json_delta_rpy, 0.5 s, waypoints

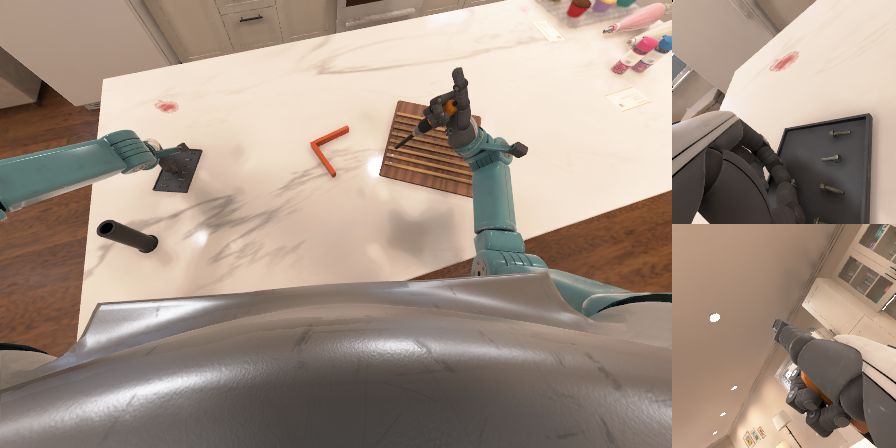R 464 -188 239, -35 90 25, 86 20 47, 0, tips 67 94 79, 22 39 67, 5 34 56. L 569 448 -1, 5 4 -100, -81 -58 -7, 0, tips 18 -39 105, 20 -52 107, 7 -43 68. Base. Head -4 68. Camera 136 -4 549, 37 -3 -93, -7 -100 0

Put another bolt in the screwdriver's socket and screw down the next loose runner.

{"right": {"position": {"x": 0.2, "y": -0.1, "z": 0.3}, "rotation": {"roll": -0.2, "pitch": 0.2, "yaw": 0.0}, "thumb": {"thumb_x": -3.1, "thumb_y": 1.5, "thumb_z": 0.2}, "index": {"index_x": 0.3, "index_y": 2.2, "index_z": -6.0}, "middle": {"middle_x": 0.0, "middle_y": 5.4, "middle_z": -0.6}}, "left": {"position": {"x": 0.1, "y": 0.2, "z": 30.7}, "rotation": {"roll": 0.0, "pitch": 0.1, "yaw": 0.1}, "thumb": {"thumb_x": 0.3, "thumb_y": -2.5, "thumb_z": -1.2}, "index": {"index_x": 0.6, "index_y": 4.3, "index_z": -1.7}, "middle": {"middle_x": 0.0, "middle_y": -1.0, "middle_z": -1.5}}, "base": {"forward": -0.1, "left": 0.2, "turn_left": 0.0}}
